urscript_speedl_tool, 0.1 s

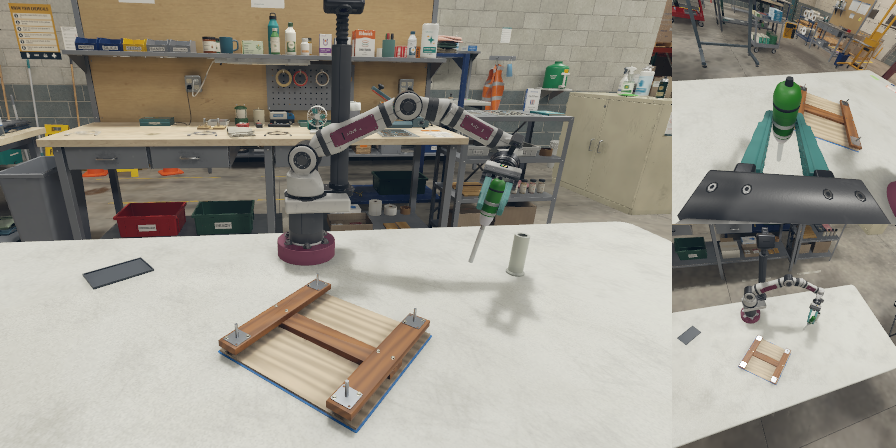R 340 274 828, -44 39 -81, -90 -16 41, 31. Camera 1278, 1 36 93, 100 -2 0

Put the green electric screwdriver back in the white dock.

speedl(in_tool([-0.030, -0.101, -0.203, 0.61, 0.05, -0.19]), a=5)
rq_move(255)
